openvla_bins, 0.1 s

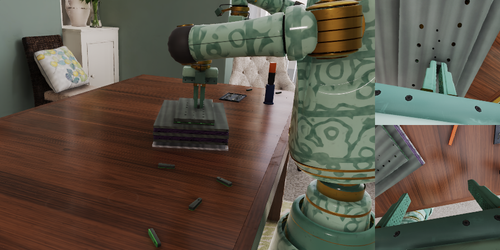R 182 -280 1288, -4 95 31, 37 -27 89, 110. L 37 -69 1150, -4 95 31, 100 5 -2, 7. Base. Camera 391, 4 -95 -31

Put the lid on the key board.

128 128 128 128 128 128 255 128 129 129 128 128 128 0 128 128 128
